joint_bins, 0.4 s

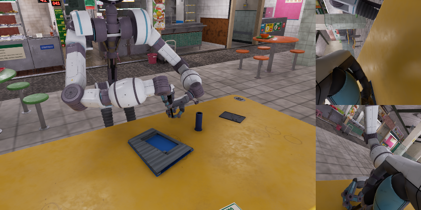R joints 67 16 -65 93 104 -79 -71, 483 191 932, -22 27 -94, -67 66 34, 24, tips 19 31 152, 33 73 154, 8 77 154. L joints 3 47 -6 111 107 -68 -152, 458 230 806, 59 -59 -55, 71 70 0, 0, tips 24 -50 132, 28 -66 135, 9 -55 81. Torso joints 519. Base. Camera 1529 -368 1458, -83 38 -42, 43 90 -3

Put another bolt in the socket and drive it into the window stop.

128 128 128 130 127 129 129 19 128 128 128 128 128 128 128 128 128 128 128 128 128 128 128 128 0 128 128 128 128 128 128 128 128 128 128 128 128 128
